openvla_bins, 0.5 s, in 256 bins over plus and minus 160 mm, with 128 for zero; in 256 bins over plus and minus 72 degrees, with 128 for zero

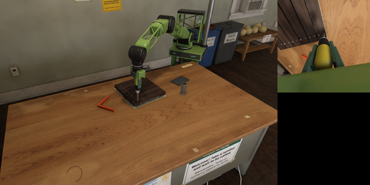R -7 -39 1324, 0 83 56, 54 47 -70, 33. Base. Camera 876, -1 -83 -56

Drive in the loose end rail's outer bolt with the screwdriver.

128 129 129 128 128 128 1 128 128 128
